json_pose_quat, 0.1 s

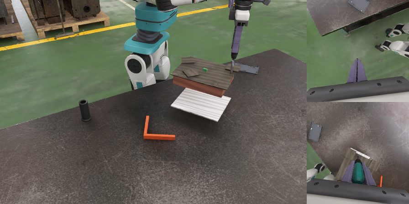R 555 -357 311, 0 -1 -100, 22 -98 1, 27. L 399 390 263, 0 1 -100, -76 -65 0, 2. Base. Camera 673 -1458 802, -33 73 -59, 91 41 0
{"right": {"position": [0.555, -0.357, 0.311], "rotation": [0.003, 0.994, 0.108, 0.001], "gripper": 0.027}, "left": {"position": [0.399, 0.390, 0.263], "rotation": [0.005, -0.908, 0.419, 0.004], "gripper": 0.002}, "base": [0.000, 0.000, 0.000]}

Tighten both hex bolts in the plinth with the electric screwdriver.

{"right": {"position": [0.557, -0.359, 0.309], "rotation": [-0.001, 0.942, 0.336, 0.000], "gripper": 0.000}, "left": {"gripper": 0.000}}
